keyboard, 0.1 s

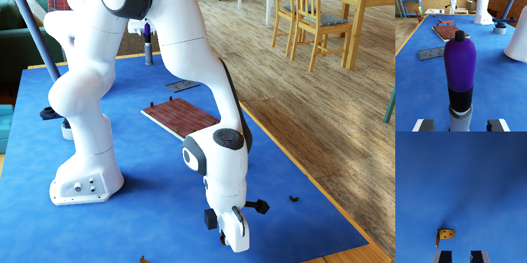R 58 718 755, 0 100 0, 30 0 -96, 18. L -289 602 2197, 15 28 -95, -99 -4 -16, 50. Camera 758, -1 49 87, 100 2 0

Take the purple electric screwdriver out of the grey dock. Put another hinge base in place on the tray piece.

R> d1 f3 w1 L> f2 s3
